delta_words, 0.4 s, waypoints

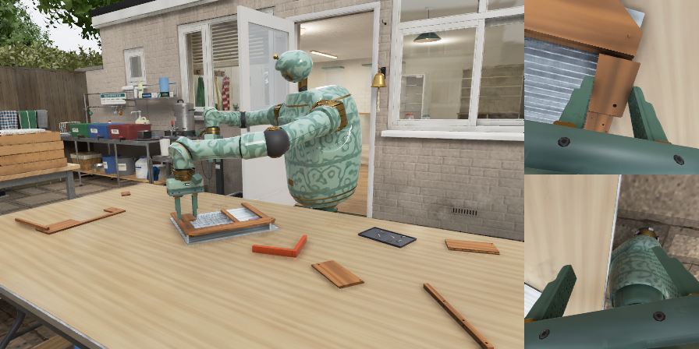R -234 256 1730, 4 99 -14, 24 12 96, 86. L -252 347 1139, 0 100 1, -91 0 -42, 40. Base. Camera 1182, 0 19 98, 100 2 0

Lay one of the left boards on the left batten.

R left 4 down 3 away 19 tipaway 8 tipleft 2 L left 1 down 20 near 1 tipaway 0 close 5 B500500500
